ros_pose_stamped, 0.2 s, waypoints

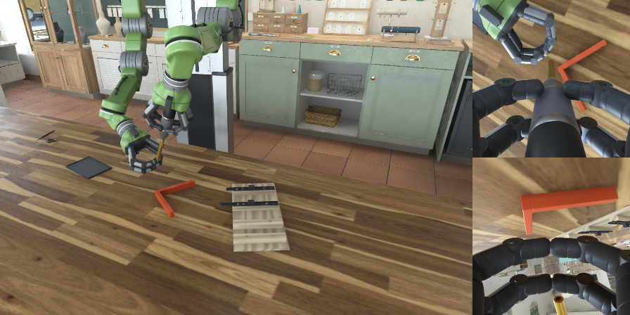R 536 62 84, 42 73 -55, -79 59 17, 0, tips 18 -7 129, 18 6 128, -18 7 129, -18 -7 129. L 587 137 244, -23 -39 -89, -21 92 -34, 14, tips 19 16 129, 18 -14 130, -18 -9 129, -18 11 129. Base. Camera 1371 530 589, -86 -21 -46, -23 97 -1
right_pose: {position: {x: 0.5362, y: 0.0615, z: 0.0840}, orientation: {x: -0.359, y: 0.803, z: 0.279, w: 0.386}}
right_gripper: {position: 0.0000}
right_thumb: {thumb_x: 0.0184, thumb_y: -0.0066, thumb_z: 0.1290}
right_index: {index_x: 0.0184, index_y: 0.0062, index_z: 0.1283}
right_middle: {middle_x: -0.0184, middle_y: 0.0073, middle_z: 0.1290}
right_ring: {ring_x: -0.0184, ring_y: -0.0068, ring_z: 0.1289}
left_pose: {position: {x: 0.5872, y: 0.1372, z: 0.2437}, orientation: {x: 0.082, y: -0.969, z: 0.188, w: 0.135}}
left_gripper: {position: 0.0139}
left_thumb: {thumb_x: 0.0187, thumb_y: 0.0159, thumb_z: 0.1294}
left_index: {index_x: 0.0184, index_y: -0.0139, index_z: 0.1301}
left_middle: {middle_x: -0.0184, middle_y: -0.0090, middle_z: 0.1289}
left_ring: {ring_x: -0.0184, ring_y: 0.0107, ring_z: 0.1294}
base: {forward: 0.0000, left: 0.0000, turn_left: 0.000}

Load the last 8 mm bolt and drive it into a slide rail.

right_pose: {position: {x: 0.5434, y: 0.0714, z: 0.0867}, orientation: {x: -0.418, y: 0.762, z: 0.257, w: 0.423}}
right_thumb: {thumb_x: 0.0184, thumb_y: -0.0059, thumb_z: 0.1278}
right_index: {index_x: 0.0184, index_y: 0.0048, index_z: 0.1275}
right_middle: {middle_x: -0.0184, middle_y: 0.0041, middle_z: 0.1270}
right_ring: {ring_x: -0.0184, ring_y: -0.0037, ring_z: 0.1269}
left_pose: {position: {x: 0.5871, y: 0.1372, z: 0.2448}, orientation: {x: 0.082, y: -0.970, z: 0.187, w: 0.135}}
left_gripper: {position: 0.0000}
left_thumb: {thumb_x: 0.0187, thumb_y: 0.0088, thumb_z: 0.1248}
left_index: {index_x: 0.0194, index_y: -0.0020, index_z: 0.1222}
left_middle: {middle_x: -0.0184, middle_y: -0.0060, middle_z: 0.1270}
left_ring: {ring_x: -0.0184, ring_y: 0.0037, ring_z: 0.1254}
base: {forward: -0.0002, left: 0.0000, turn_left: 0.000}
